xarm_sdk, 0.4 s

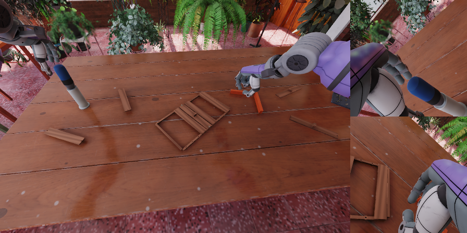R 571 -297 133, 0 0 -100, 98 21 0, 5, tips 17 33 107, 18 61 108, 7 44 74, -10 40 66. L 658 379 230, 7 21 -98, -99 -14 -10, 58, tips 15 -10 124, 21 -83 125, 4 -83 125, -12 -84 122. Base. Head -5 50. Camera 182 -6 479, 64 -5 -77, -8 -100 0
right.set_servo_cartesian([571.4, -296.9, 133.3, 179.8, 0.1, 102.1])
right.set_gripper_position(43)
right.move_thumb(17.2, 32.7, 106.5)
right.move_index(18.2, 61.2, 108.3)
right.move_middle(6.7, 44.0, 73.9)
right.move_ring(-9.9, 40.2, 66.1)
left.set_servo_cartesian([657.7, 379.4, 230.3, -173.9, 11.1, -80.9])
left.set_gripper_position(512)
left.move_thumb(15.0, -10.4, 124.2)
left.move_index(21.0, -83.3, 125.3)
left.move_middle(3.8, -82.9, 125.1)
left.move_ring(-12.0, -84.5, 121.9)
base.move(0.0, 0.0, 0.0)
head.move(-4.8, 50.0)

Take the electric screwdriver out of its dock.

right.set_servo_cartesian([571.3, -296.9, 133.4, 179.8, 0.1, 102.1])
right.set_gripper_position(40)
right.move_thumb(17.3, 33.0, 106.9)
right.move_index(18.1, 61.2, 108.2)
right.move_middle(6.6, 44.0, 74.1)
right.move_ring(-9.9, 40.3, 65.6)
left.set_servo_cartesian([686.1, 392.4, 239.9, -179.0, 1.3, -74.6])
left.set_gripper_position(515)
left.move_thumb(15.1, -10.7, 124.2)
left.move_index(20.9, -83.5, 125.3)
left.move_middle(3.8, -83.1, 125.1)
left.move_ring(-12.1, -84.9, 121.9)
base.move(0.1, -0.2, 0.0)
head.move(-4.9, 50.0)
